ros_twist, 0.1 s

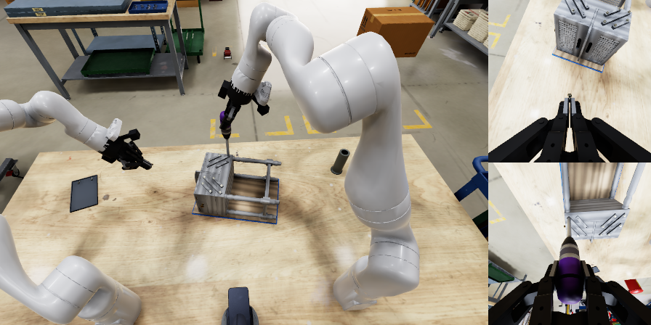R 508 10 313, 10 38 -92, -97 26 0, 33. L 476 304 159, 0 -59 -81, -99 -13 10, 2. Camera -84 -5 821, 63 -4 -77, -7 -100 0

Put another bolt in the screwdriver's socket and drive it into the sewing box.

right_twist: {linear: {x: 0.002, y: 0.010, z: -0.004}, angular: {x: 0.00, y: 0.00, z: 0.00}}
right_gripper: {position: 0.022}
left_twist: {linear: {x: -0.015, y: -0.201, z: 0.073}, angular: {x: -0.43, y: -0.24, z: -0.23}}
left_gripper: {position: 0.000}
